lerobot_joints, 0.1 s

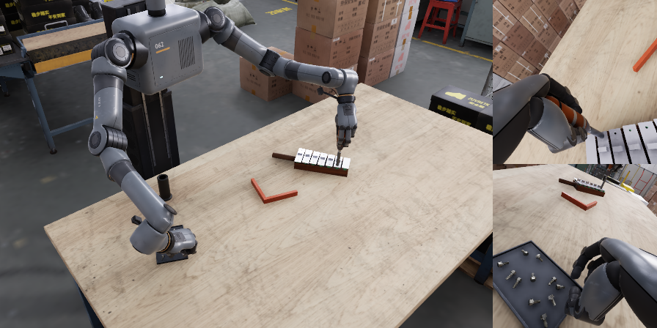R joints 28 38 -7 53 79 -93 -79, 517 -375 24, -25 9 -96, 27 96 2, 4, tips 17 32 108, 25 60 109, 6 44 75, -13 40 66. L joints 32 40 -15 79 64 -72 -32, 657 298 156, -2 2 -100, -70 71 3, 21, tips 17 -28 123, 25 -66 124, 6 -67 124, -14 -43 56. Torso joints 704. Base. Camera 1245 -892 991, -53 60 -59, 75 66 -1
{"right_j1.pos": 28.3, "right_j2.pos": 37.8, "right_j3.pos": -7.3, "right_j4.pos": 53.3, "right_j5.pos": 79.1, "right_j6.pos": -93.3, "right_j7.pos": -79.3, "right_grip.pos": 4, "right_thumb_x.pos": 17.3, "right_thumb_y.pos": 31.7, "right_thumb_z.pos": 108.1, "right_index_x.pos": 25.1, "right_index_y.pos": 60.0, "right_index_z.pos": 109.3, "right_middle_x.pos": 5.6, "right_middle_y.pos": 43.9, "right_middle_z.pos": 75.0, "right_ring_x.pos": -13.1, "right_ring_y.pos": 40.5, "right_ring_z.pos": 66.3, "left_j1.pos": 32.3, "left_j2.pos": 40.3, "left_j3.pos": -15.4, "left_j4.pos": 79.5, "left_j5.pos": 64.1, "left_j6.pos": -72.1, "left_j7.pos": -31.7, "left_grip.pos": 22, "left_thumb_x.pos": 16.9, "left_thumb_y.pos": -28.4, "left_thumb_z.pos": 123.3, "left_index_x.pos": 25.2, "left_index_y.pos": -65.5, "left_index_z.pos": 124.1, "left_middle_x.pos": 5.6, "left_middle_y.pos": -66.5, "left_middle_z.pos": 123.7, "left_ring_x.pos": -13.5, "left_ring_y.pos": -42.7, "left_ring_z.pos": 56.4, "t1.pos": 703.9, "forward.pos": 0.0, "left.pos": 0.0, "turn_left.pos": 0.0}

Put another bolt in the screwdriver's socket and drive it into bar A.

{"right_j1.pos": 28.3, "right_j2.pos": 37.8, "right_j3.pos": -7.2, "right_j4.pos": 53.4, "right_j5.pos": 79.1, "right_j6.pos": -93.3, "right_j7.pos": -79.3, "right_grip.pos": 4, "right_thumb_x.pos": 17.4, "right_thumb_y.pos": 32.0, "right_thumb_z.pos": 108.0, "right_index_x.pos": 25.1, "right_index_y.pos": 60.0, "right_index_z.pos": 109.5, "right_middle_x.pos": 5.6, "right_middle_y.pos": 43.8, "right_middle_z.pos": 74.7, "right_ring_x.pos": -13.3, "right_ring_y.pos": 40.4, "right_ring_z.pos": 66.5, "left_j1.pos": 32.3, "left_j2.pos": 40.4, "left_j3.pos": -15.3, "left_j4.pos": 79.7, "left_j5.pos": 64.1, "left_j6.pos": -72.1, "left_j7.pos": -31.6, "left_grip.pos": 7, "left_thumb_x.pos": 20.6, "left_thumb_y.pos": -58.3, "left_thumb_z.pos": 111.3, "left_index_x.pos": 25.2, "left_index_y.pos": -52.0, "left_index_z.pos": 119.8, "left_middle_x.pos": 4.6, "left_middle_y.pos": -51.5, "left_middle_z.pos": 117.5, "left_ring_x.pos": -13.3, "left_ring_y.pos": -42.7, "left_ring_z.pos": 57.1, "t1.pos": 704.0, "forward.pos": 0.0, "left.pos": 0.0, "turn_left.pos": 0.0}
